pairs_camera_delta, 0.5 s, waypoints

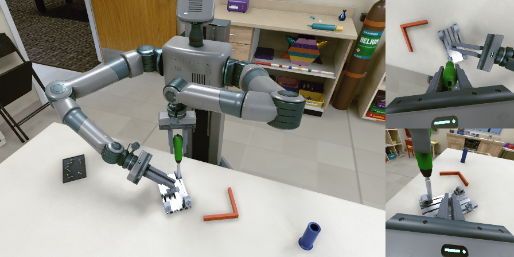R -85 219 1049, 86 49 13, -24 61 -76, 10. L -56 81 1016, -1 78 62, -100 5 -8, 36. Base. Camera 889, 1 -78 -63

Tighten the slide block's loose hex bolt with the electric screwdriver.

R: position x=+0 y=+3 z=+3 rotation rx=+0.3 ry=-0.4 rz=+0.3 grip=+1 | L: position x=+0 y=+5 z=+3 rotation rx=+0.5 ry=+0.0 rz=-0.1 grip=-10 | base forward=+0 left=+0 turn_left=+0.0
